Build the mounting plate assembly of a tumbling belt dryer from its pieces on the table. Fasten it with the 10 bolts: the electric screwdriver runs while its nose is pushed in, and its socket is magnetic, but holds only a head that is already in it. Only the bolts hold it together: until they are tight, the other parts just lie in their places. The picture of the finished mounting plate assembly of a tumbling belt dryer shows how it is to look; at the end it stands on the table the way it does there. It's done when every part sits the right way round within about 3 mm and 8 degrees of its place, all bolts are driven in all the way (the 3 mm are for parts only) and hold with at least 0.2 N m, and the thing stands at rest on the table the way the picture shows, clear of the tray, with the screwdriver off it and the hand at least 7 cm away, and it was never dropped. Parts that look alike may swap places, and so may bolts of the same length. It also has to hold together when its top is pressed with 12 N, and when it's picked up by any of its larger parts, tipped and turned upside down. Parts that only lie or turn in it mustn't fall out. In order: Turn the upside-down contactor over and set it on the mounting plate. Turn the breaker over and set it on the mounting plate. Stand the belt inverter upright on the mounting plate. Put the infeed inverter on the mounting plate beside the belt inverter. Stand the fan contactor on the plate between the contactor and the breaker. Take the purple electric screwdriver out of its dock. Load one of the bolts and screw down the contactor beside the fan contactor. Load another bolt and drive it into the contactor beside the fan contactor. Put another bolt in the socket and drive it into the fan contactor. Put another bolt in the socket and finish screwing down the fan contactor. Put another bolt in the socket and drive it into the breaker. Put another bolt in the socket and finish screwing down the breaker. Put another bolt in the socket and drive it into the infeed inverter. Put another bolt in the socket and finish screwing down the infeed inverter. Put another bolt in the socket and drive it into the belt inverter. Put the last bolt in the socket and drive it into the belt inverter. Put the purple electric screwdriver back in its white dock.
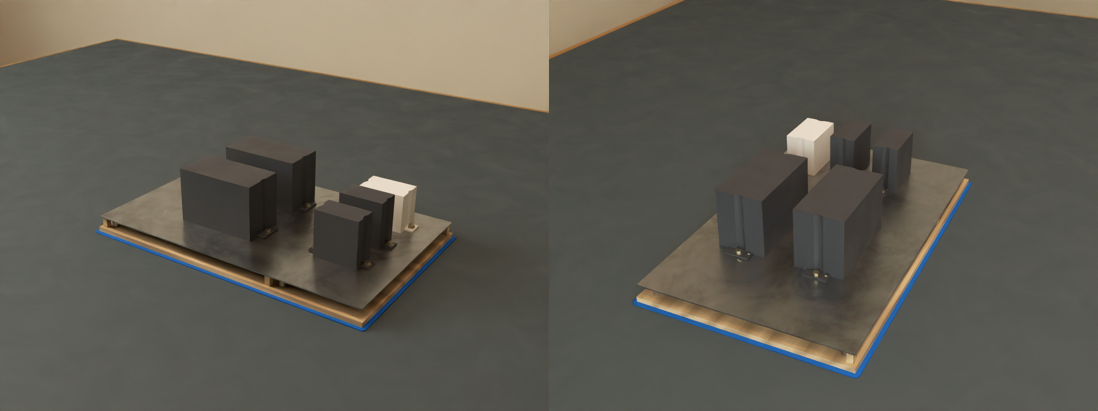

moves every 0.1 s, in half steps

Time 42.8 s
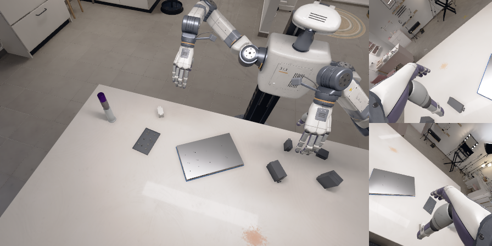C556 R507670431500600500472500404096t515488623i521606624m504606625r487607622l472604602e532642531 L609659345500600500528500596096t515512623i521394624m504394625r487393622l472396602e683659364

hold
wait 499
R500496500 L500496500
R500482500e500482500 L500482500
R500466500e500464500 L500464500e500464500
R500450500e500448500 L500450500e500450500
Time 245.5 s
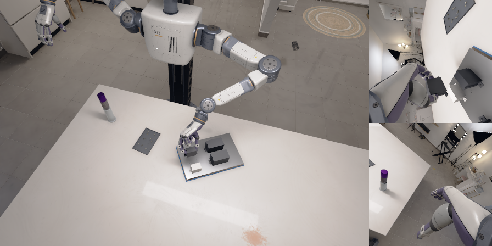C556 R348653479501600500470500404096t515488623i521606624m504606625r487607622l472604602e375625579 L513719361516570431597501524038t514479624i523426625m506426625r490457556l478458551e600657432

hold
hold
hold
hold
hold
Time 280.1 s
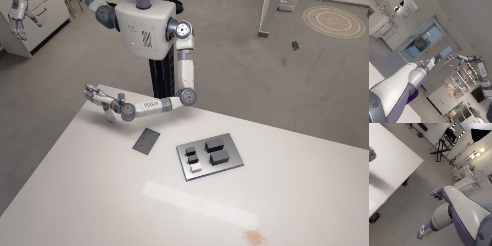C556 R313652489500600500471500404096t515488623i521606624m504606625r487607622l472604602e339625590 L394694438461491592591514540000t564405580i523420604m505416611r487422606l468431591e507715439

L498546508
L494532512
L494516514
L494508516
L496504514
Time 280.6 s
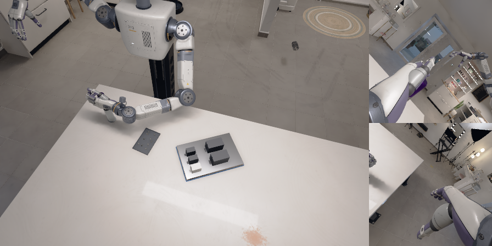C556 R313652489501600500471500404096t515488623i521606624m504606625r487607622l472604602e339625590 L393701441461491592591514540000t564405580i523420604m505416611r487422606l468431591e507718442

L496502510
hold
hold
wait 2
Lt500499500
hold
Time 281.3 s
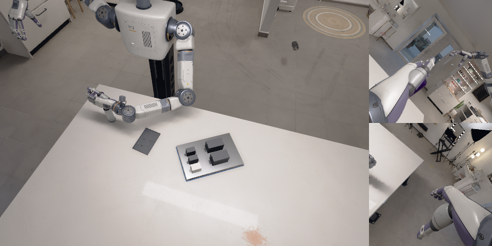C556 R313652489500600500471500404096t515488623i521606624m504606625r487607622l472604602e339625590 L393701442461491592591514540000t565405580i523420604m505416611r487422606l468431591e506718443

hold
Lt499500500
hold
Lt500501500
Lt499500500
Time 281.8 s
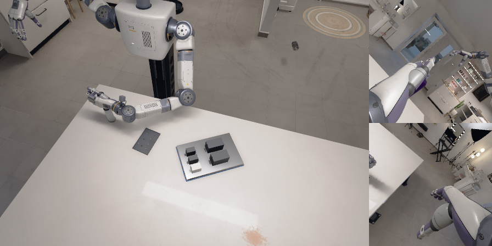C556 R313652489500600500471500404096t515488623i521606624m504606625r487607622l472604602e339625590 L393701442461492592591514540000t565405580i523420604m505416611r487422606l468431591e507718443

hold
Lt498499499
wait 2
Lt499499500
Lt498499500
hold
Lt500500501
Lt500500501
Lt501500501
Lt501500500
Lt501501500
hold
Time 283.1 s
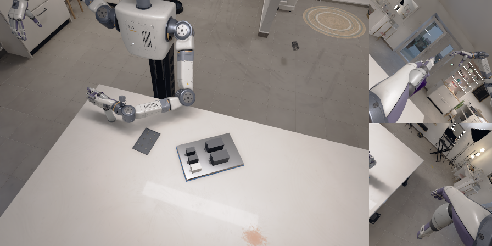C556 R313652489500600500471500404096t515488623i521606624m504606625r487607622l472604602e339625590 L393701442461491592591514540000t564404580i523420604m505416611r487422606l468431591e506718443

hold
Lt501500500
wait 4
Lt500501500
hold
Lt500501501i500503499m500501500
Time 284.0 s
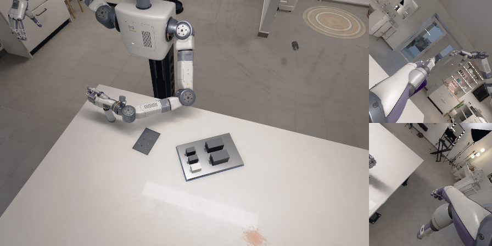C556 R313652489500600500471500404096t515488623i521606624m504606625r487607622l472604602e339625590 L393701442461491592591514540000t565405580i523420604m505416611r487422606l468431591e506718443

Lt499507507i500519492m500509497r500505499l500501500
Lt490516516i499533480m500532483r501523490l502509497
Lt478524519i498531465m500540463r502536471l506524488
Lt473520514i498518468m501530462r503532462l508528472
Lt480513506i499506483m500512474r502516468l511519468
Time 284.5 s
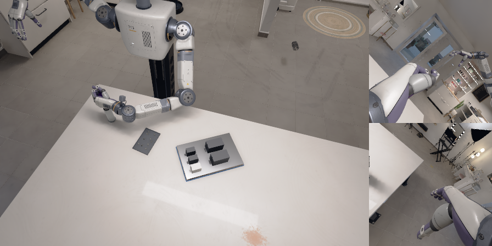C556 R313652490500600500471500404096t515488623i521606624m504606625r487607622l472604602e339625590 L393701442461491592591514539000t542429601i521457579m505457578r489459577l475458574e507718443

Lt489504502i499502486r501505480l506507479
Lt493505502i500501486m500502487r501502481l503504480
Lt493503500i500501484m501502486r501500480l503502478
Lt495505501i500500483m501502485r501499479l502502476
Lt495504500i500500482m501501484r501498477l502501475
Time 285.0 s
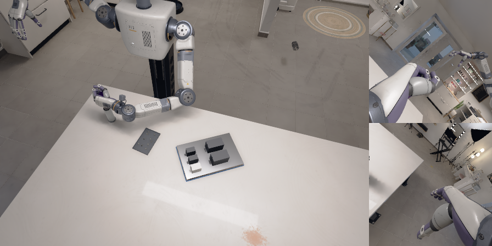C556 R314652490500600500471500404096t515488623i521606624m504606625r487607622l472604602e339625590 L393700443461491592591514540000t542434599i520458579m505459578r489462575l474460573e507719443

L500508494t494505502i501499480m501501483r501498476l502500474
Lt493504503i501498479m502500481r501497475l502499472
Lt493503503i501498478m502500480r501496474
Li501498477m502499480r501495474l503499472
Lt492502503i502498477m502499479r501495473
Li502498476m502498478r502495472l503499472
Lt492501503i502498476m502498477l503499472
Li501498476m502498477
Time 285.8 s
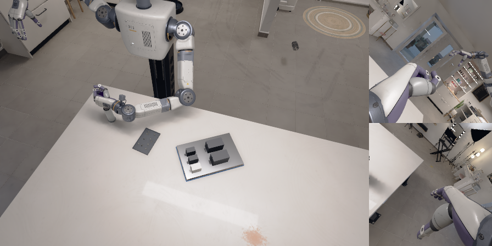C556 R313652490500600500471500404096t515488623i521606624m504606625r487607622l472604602e339625590 L393700443461492592591514539000t544435597i521460577m505460576r490463574l474460573e507718443

Lt492501504m502498476l504499472
Lt492501504
Lt492501504
Lt492501505m502498476
Ll504499472
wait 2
Lt490500503
Lt490499502
L500504494
L500500494
L500488494
L500476494t490499501m501498476
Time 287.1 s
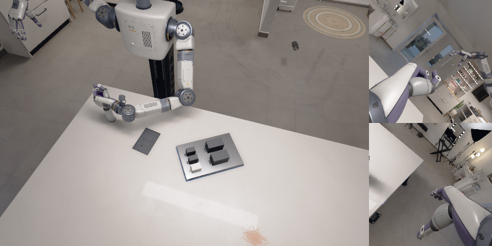C556 R313652489501600500471500404096t515488623i521606624m504606625r487607622l472604602e339625590 L392700442461491592591513540000t545435600i520460577m506461576r490463574l475460572e507718442

L500456496
L498438500t490499501l503499472e504474476
L500422502498500500500t490499502
L500414502
L504416498498498500500l502499472e508460468
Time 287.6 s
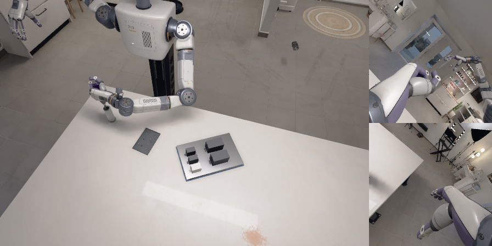C556 R313652489501600500471500404096t515488623i521606624m504606625r487607622l472604602e339625590 L392684442461491592591514540000t545434599i520460577m505461576r490463574l475460572e507712437

L510418492498496500500
L524434480498492500500
L538450464498488498500l502499473
L553472449500482498500
L565488439500478498500m502498476e570488505
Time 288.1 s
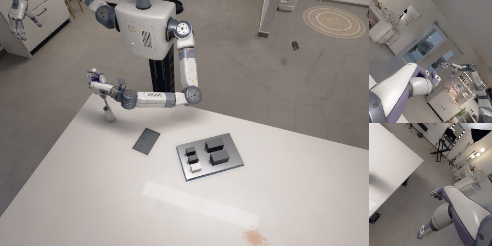C556 R313652489501600500471500404096t515488623i521606624m504606625r487607622l472604602e339625590 L399669435453491588587513547000t545434599i520460577m505461576r490463574l474461572e515705432

L573500433500476498500
L575504433500476498500e576492519
L569508435500476498500
L559506441500478500500
L543504455500484500500t490499501
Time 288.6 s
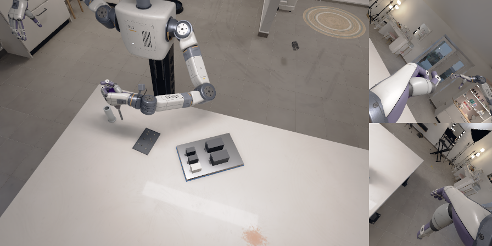C556 R313652489500600500471500404096t515488623i521606624m504606625r487607622l472604602e339625590 L416671417436491576575512565000t545434599i520460576m505461576r490463574l474461572e532704437

L528502468500490498500e526492506
L514500484500494498500l503499473
hold
L500498500t490500502
Lt490500503
hold
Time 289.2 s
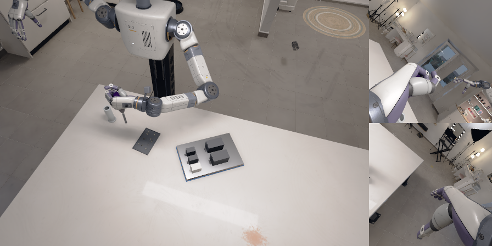C556 R313652489501600500471500404096t515488623i521606624m504606625r487607622l472604602e339625590 L420671413432491572572511569000t544434599i520460576m505461576r490463574l474461572e536703438

hold
hold
B500505500
B499513500
B499523500
B500532500
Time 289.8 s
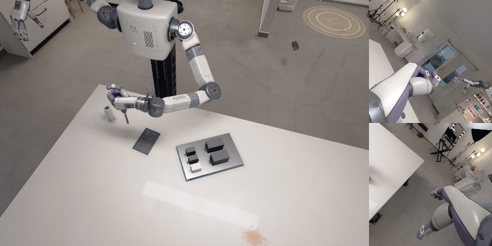C556 R317653488501600500471500404096t515488623i521606624m504606625r487607622l472604602e344625588 L424671412432491573572511569000t544435600i520460576m505461576r490463574l474461572e541703437

B500540499
B500547499
B499553499
B499560499
B500564499
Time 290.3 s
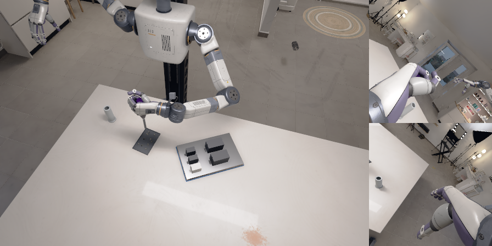C556 R343653481501600500470500404096t515488623i521606624m504606625r487607622l472604602e370625581 L449671404432491573572511569000t544435600i520460576m505461576r490463574l474461572e566703429

B499566500
B499569500
Ll502499473 B499570499
B499569499
B499567499
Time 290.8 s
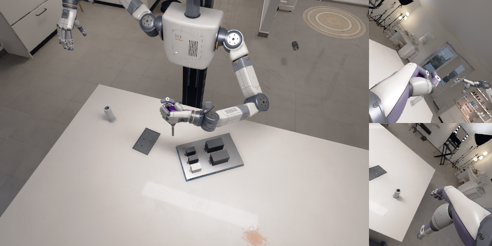C556 R379652471500600500470500405096t515488623i521606624m504606625r487607622l472604602e406625571 L485671394432491573572511569000t544435600i520460576m505461576r490463574l474461572e601703418

B499564499
B499560499
B499553500
Lt490499501i500497476 B499548500
Li500497477l503499473 B499540499
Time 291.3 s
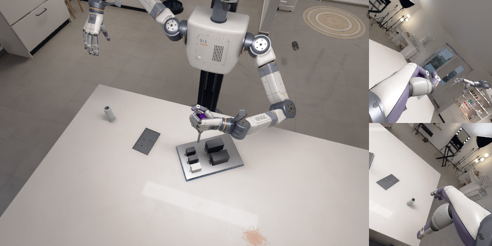C556 R409652462500600500470500405096t515488623i521606624m504606625r487607622l472604602e436625562 L515671385432491573572511568000t544434599i520460576m505461576r490463574l474461572e631703409

Li501497476 B500533499
Li501497477m503498476 B500523500
Li501497476 B499514500
Li501497477
Lt490500503i501497476
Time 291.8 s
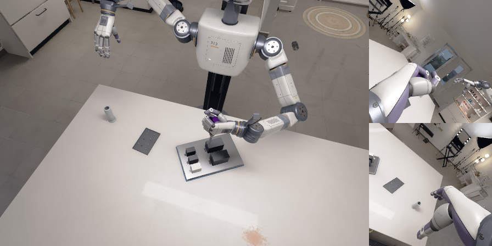C556 R420652459500600500470500405096t515488623i521606624m504606625r487607622l472604602e447625559 L526671382432491573572511568000t544434599i520460576m506461576r490463574l474461572e642703406

Li501497477
Li501498476m502498476
Li502497477
Li502498476
Li502497477
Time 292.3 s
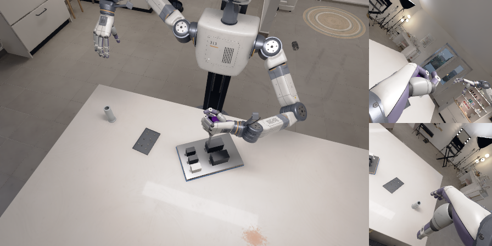C556 R420652459500600500470500405096t515488623i521606624m504606625r487607622l472604602e446625559 L525671382432491573572511568000t544435600i520460576m506461576r490463574l474461572e641703406

Li501497476
Lt490500502i501497477
Li501497476
Li501497477m501498476
Li501497476
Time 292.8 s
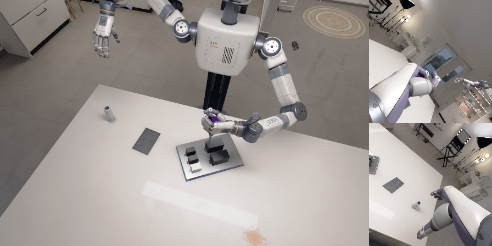C556 R419652459501600500470500405096t515488623i521606624m504606625r487607622l472604602e446625559 L525671382432491573572511568000t544435600i520460576m505461576r490463574l474461572e641703406

Li501497477
Lt491499501i501497476
Li501497477
Li501497476
Li501497477l502499473
Li502497476
Li502497477
Lt491500502i502497476
Li501497477m502498476
Li501497476
Lt490500503i501497477
Li501497476l503499473
Li501497477
Li501497476
Li501497477
Li501497476
Li501497477
Li501497476
Li502497477
Li502497476
Li502497477
Li501497476
Li501497477
Lt490499501i501497476
Li501497477
Li501497476
Lt491499502i501497477
Li501497476
Li501497477
Li501497476
Rm500499500 Li501497477
Ri498500500m500485500r500492501l500499501 Li501497476
Ri496500500m500453485r500462496l502480507 Li501497477l502499473
Ri495500500m501446465r502438471l505448498
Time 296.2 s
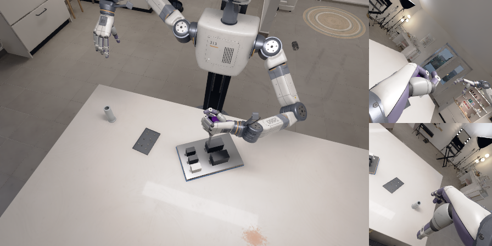C556 R419652459501600500470500405085t515488623i518605624m504571618r487579621l473591608e446625559 L525671382432491573572511568000t544434599i520460576m505461576r490463574l474461572e641703406

Rm502460454r502448450l507438471
Ri498500500m502483465r503475452l505460452 Lt490500502i502497476
Rr501496474 Li502497477
Rl500501483 Li502497476
Rm500500499r500500498l501500498 Li501497477m503498476l503499473
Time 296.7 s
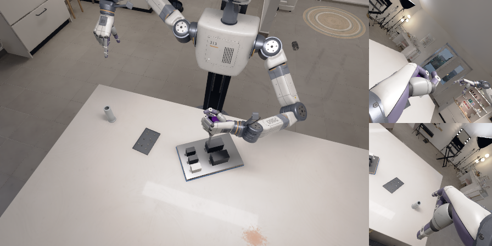C556 R419652459500600500470500405072t515488623i515606624m506543575r490540567l479538561e446625559 L525671382432491573572511568000t544435599i520460576m506461576r490463574l474461572e641703406

Rr500500499l501500498 Li501497476
Li501497477
Li501497476
Rl500501499 Li501497477m502498476
Li501497476
Li501497477
Li501497476
Li501497477
Li501497476
Li501497477
Li501497476m501498476
Li501497477
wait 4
Li502497476
Li502497477
Li502497476l502499473
Li501497477
Li501497476
Li501497477m502498476
Li501497476
Li501497477
Li501497476
Li501497477l503499473
Li501497476
Li501497477
Li501497476
Li501497477
R500504498500498500500
R498510490500496500500
R496518480502492502500e476514482
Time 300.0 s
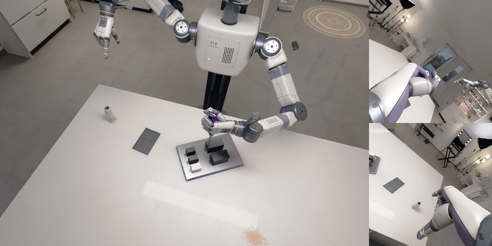C556 R419654458500600500472500404072t515488623i515606624m506543575r490540566l479539559e446625559 L525671382432491573572511568000t544435599i520460576m505461576r490463574l474461572e641703406

R492526472504488502500
R492534464504482502500e456532465
R495544454504480504500e451540457
R497552444502476504500e445550449
R499560438502474504500e445554441
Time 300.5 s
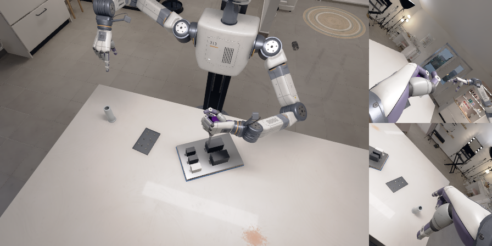C556 R418664447498600503489503401072t515488623i515606624m506543575r490540566l479539559e435634549 L525671382432491573572511568000t544435599i520460576m505461576r490463574l474461572e641703406

R505566430502472504500 Li502497476
R511574424502470504500e449570425 Li502497477
R517576422502470504500
R525580418500470504500
R533580418500470504500e469584416 Li501497476
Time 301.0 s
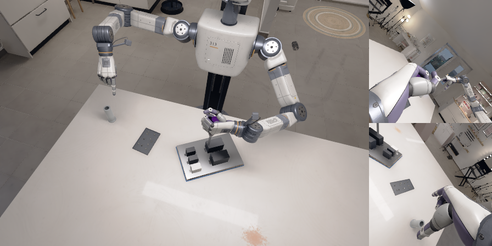C556 R421683427493600504515504401072t515488623i515606624m506543575r490540566l479539559e422652530 L525671382432491573572511568000t544435599i520461576m505461576r490463574l474461572e641703405

R543582419498468504500 Li501497477
R549580421498470504500 Li501497476
R555578425496472502500 Li501497477
R557572431496474502500 Li501497476
R559564437496476502500e513576430 Li501497477
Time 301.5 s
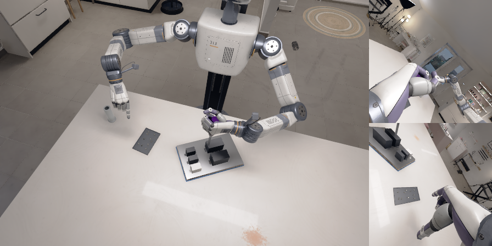C556 R434703408491600500539503408072t515488623i515606624m506543575r490540566l479539559e419674509 L525671382432491573572511568000t544435599i520461576m505461576r490463574l474461572e641703406

R561558445496478500500e519576434 Li501497476
R557550451496482500500 Li501497477l502499473
R551544459496484500500e523554454 Li501497476
R544534469496488500500 Li501497477
R536526476498490500500e518538470 Li501497476
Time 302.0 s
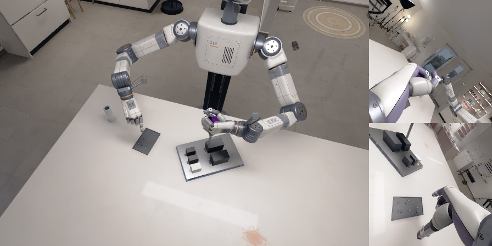C556 R447715396491600496552501414072t515488623i515606624m506543575r490540566l479539559e424689495 L525671382432491573572511568000t544435600i520461576m505461576r490463574l474461572e641703406

R524516484498494500500 Li501497477
R514510490 Li501497476
Lt491499501i501497477l503499473
Li501497476
Li501497477
Li501497476
Lt491500502i501497477
Rt500501500i500499500
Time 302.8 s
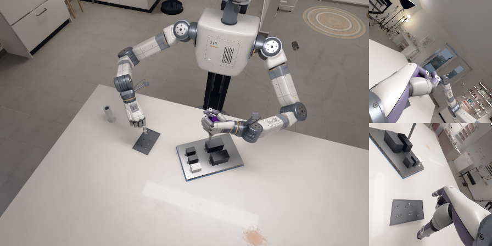C556 R450716394492600495554500416072t515488623i515605624m506543575r490540566l479539559e426693493 L525671382432491573572511568000t544434599i520461576m505461576r490463574l474461572e641703406

R500506502t500512501i500489501
R502518502t500512501i500487501 Lt491500503
R500538502500498500500t500513499i500485495
R498558500t500511493i500486487
R498576500t500513486i500487484
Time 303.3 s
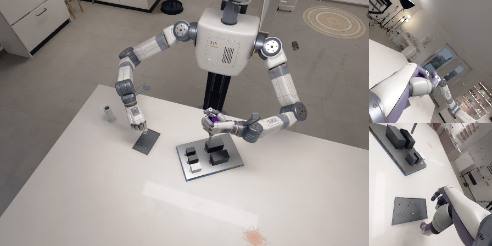C556 R450725395492600495554500416040t515507620i515582616m506543575r490540566l479539559e427695494 L525671382432491573572511568000t544435600i520461576m505461576r490463574l474461572e641703406

R502588500t501511485i501490489
R504592500t501511489i501490495
R504586502t501512495i501491499
R500568502t501510498i502488500
R500546504t501510499i501492500
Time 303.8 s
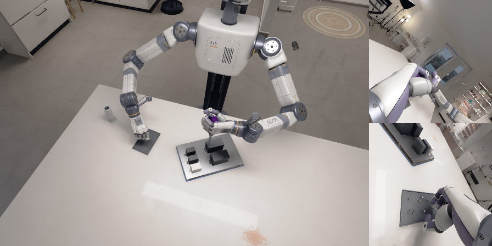C556 R450746395492600495554500416014t517525607i518565608m506543575r490540566l479539559e430702497 L525671382432491573572511568000t544435600i520461576m505461576r490463574l474461572e641703406

R498526502i501494500 Li502497477m503498476
Ri500497500 Lt490499501
R500502500t500499500i500497499
Rt500502498i501491496m500500497r500500498l500500499
Rt501510495i503486492r500500497l500500497 Lt490500502i501497477m502498476
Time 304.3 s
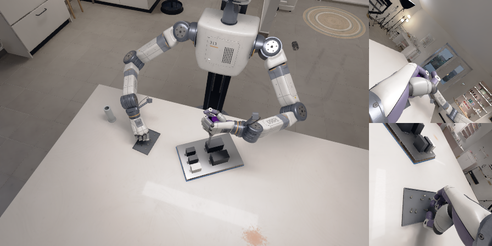C556 R450748395492600495554500416004t517531605i519556606m506543573r490540565l479539559e431703497 L525671382432491573572511568000t544434599i521461576m506461576r490463574l474461572e641703406

Rt501513494i502487493m500500497r500500497
Rt501510496i501494497m500500497r500500497l501501497 Ll502499473
Rt500496504i498511506m500500502r500500502l500500502
Rm500500502r500500502l500499503
Rm500500503
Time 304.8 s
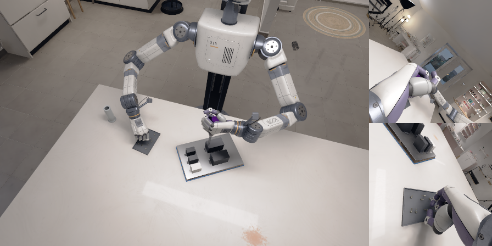C556 R450748395492600495554500416002t518535606i518559607m506543573r490540565l479539559e431703497 L525671382432491573572511568000t544434599i520461576m506461576r490463574l474461572e641703406

Rm500500502r500500502 Lm501498476
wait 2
Ll503499473
Li501497477
Lt491500503i501497476
Li501497477
Li501497476
Li501497477
Rt500499500i500501500
R500504500t500498500 L492498500
R500512500 L482500498
R500520500 L462500494t490499501
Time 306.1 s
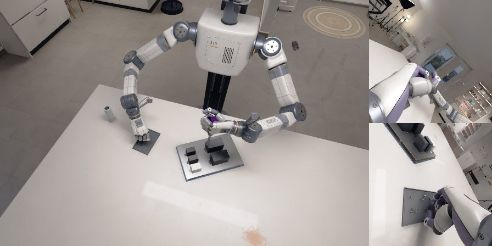C556 R450749395492600495554500416006t518532606i518562608m506543574r490540566l479539559e431703497 L523671382432491573572511568000t544435600i520461576m505461575r490463574l474461572e640703405

R500526500 L440500489
R500524500500502500500 L424498487m502498476
R500520500 L416498483
R500514500 L412498481498498498500
R500510500 L412498481e422486479
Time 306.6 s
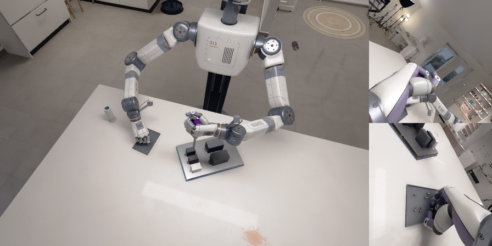C556 R450754395492600495553500416006t518532606i518562608m506543574r490540566l479539559e432705497 L505671378433491573572511568000t544434599i520461576m505461575r490463574l474461572e623703400

R500506500 L414498485
L418498487e426484487
R500504502 L434500491
Ri499501501 L452498491
L476500496
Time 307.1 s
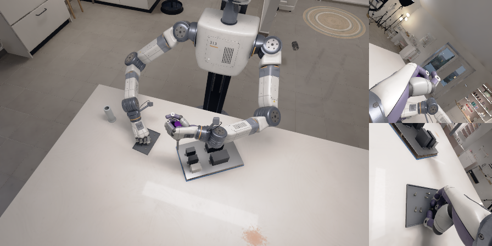C556 R450755395492600494553500415006t518532606i518561607m506543574r490540566l479539559e433705497 L487671375432491573572511568000t544434599i520461576m505461575r490463574l474461572e605700397

L490498498t490500502
Ri499502501
L500498500500498498500
hold
Ri499502502 Ll502499473
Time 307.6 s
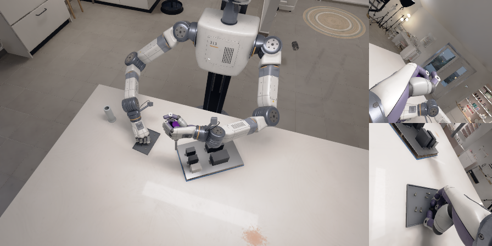C556 R450755395492600495553500415006t518532606i518562607m506543574r490540566l479539559e433705498 L485671375432491572572511569000t544434599i520461576m505461575r490463574l474461572e604700397

Rt499500500
hold
R498506500
R498508500i499502502
hold
R498508502 Ll503499473
Rt500501500 Lt491500503
Rt501502499i500499500m500500499r500500499
Rt501505498i501496499m500500497r500500497l501501498
Rt501506498i501494498
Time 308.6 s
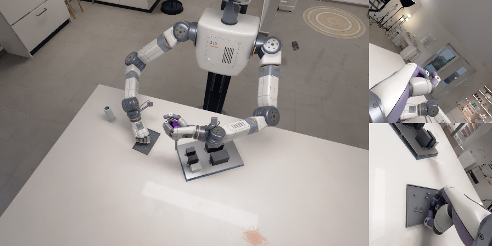C556 R450755395492600494553499415003t518534605i518560606m506543573r490540565l479539559e433705498 L485671375432491572572511569000t544435600i520461576m505461575r490463574l474461572e604700397

R500506502m500500497r500500497l501501497
Rt500504499m500500497r500500497
R500506500i500498500m500500497r500500497l500500498 Lt490500501
Rt500503499m500500497r500500497l500500498
Rt500503499i500498500m500500497r500500497l500500498
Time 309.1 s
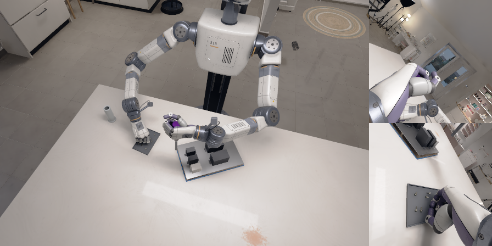C556 R450755395492600495553500415000t518539604i519555605m507543568r490540561l479540555e433706497 L485671375432491572572511569000t544435599i520461576m505461575r490463574l474461572e604700397

R498504500i500498501m500500497l500501498 Lt491500502
Rt500502500m500500497r500501497l500501498
Rt500503500i500498501l500501498
Ri500497500m500501498
Rt500504499r499501499l500501499
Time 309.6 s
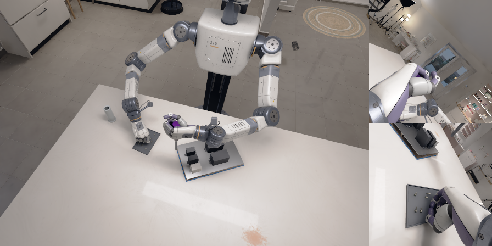C556 R450755394492600494553500416000t518540605i519554606m507544564r491541557l478541552e433706497 L485671375432491572572511569000t544434599i520461576m505461575r490463574l474461572e604700397

Rm500501499
R498504502i501497499r500502499
Rt501505498
R498504500i501496499r500502499
R500502500 Lt491500503
